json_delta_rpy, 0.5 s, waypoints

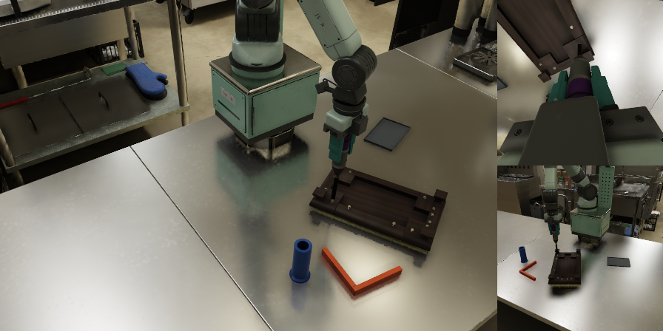R 393 -64 205, -2 2 -100, 17 -99 -2, 33. Camera 972 -709 882, -63 42 -65, 56 83 0

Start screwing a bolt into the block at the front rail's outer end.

{"arm": {"position": {"x": -1.7, "y": 1.3, "z": -1.4}, "rotation": {"roll": -0.3, "pitch": -0.4, "yaw": 0.0}, "grip": 0.25}}
